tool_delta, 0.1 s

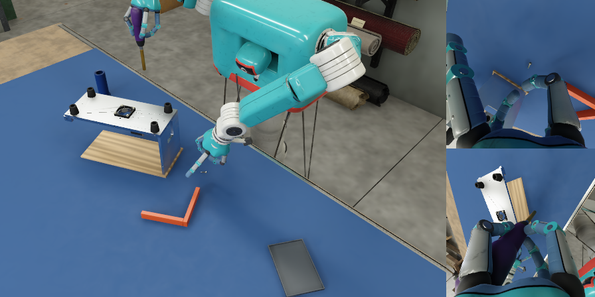R -243 575 1167, -23 92 -31, 95 29 15, 23, tips 0 -23 121, 16 0 118, 0 14 118, -20 0 120. L -43 834 906, -35 88 32, 75 46 -48, 10, tips 0 12 111, 97 0 108, 0 -11 111, -93 0 111. Base. Camera 910, 0 66 75, 100 -1 0

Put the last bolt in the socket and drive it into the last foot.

R499500499500500500485t499526483i484488491m490491496r532491476 L498499510481500521499t500500500i500500500m500500500r497500498
